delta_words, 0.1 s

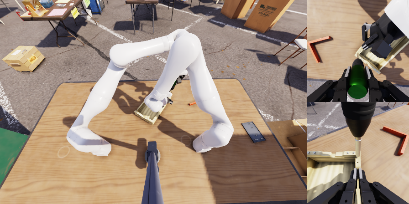R 115 733 504, 37 72 59, 84 0 -54, 3. L 148 593 553, 0 100 0, -99 0 -12, 32. Camera 1573, 0 84 54, 100 0 0

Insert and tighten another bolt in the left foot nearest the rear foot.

R down 3 tipaway 0 open 2 L down 6 away 1 tipaway 0 close 32
